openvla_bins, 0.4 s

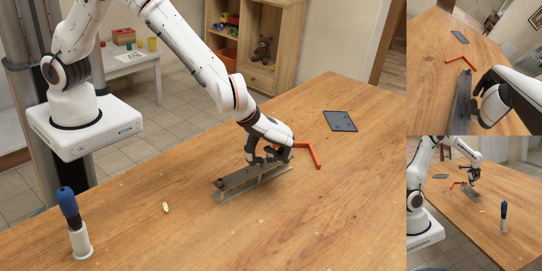R 180 82 1055, -2 83 55, 96 -15 26, 0, tips 24 51 155, 26 83 157, 9 62 105, -14 57 94, -30 55 85. Base. Camera 717, 1 -84 -55

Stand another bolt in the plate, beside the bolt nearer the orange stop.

125 132 145 127 130 128 1 128 128 128 128 128 128 128 128 128 128 128 128 128 128 128 128 128 128
